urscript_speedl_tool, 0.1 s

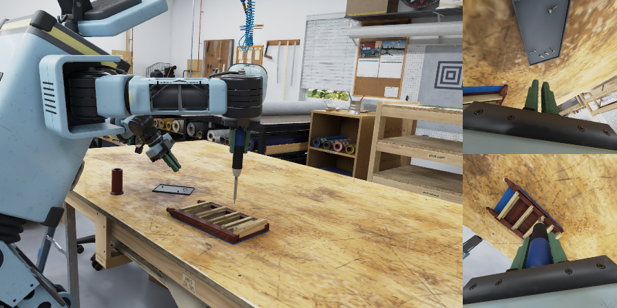R 36 214 1191, 0 100 -1, 98 1 22, 32. L -185 341 1430, 62 77 15, 35 -44 83, 7. Base. Camera 447, 1 19 98, 100 -6 0

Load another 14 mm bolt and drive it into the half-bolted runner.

speedl(in_tool([-0.048, 0.023, 0.049, 0.00, 0.00, 0.00]), a=5) # right
rq_move(255) # right
speedl(in_tool([0.061, 0.025, 0.011, 0.27, 0.52, -1.55]), a=5) # left
rq_move(235) # left
set_base([0.000, 0.000, 0.00])
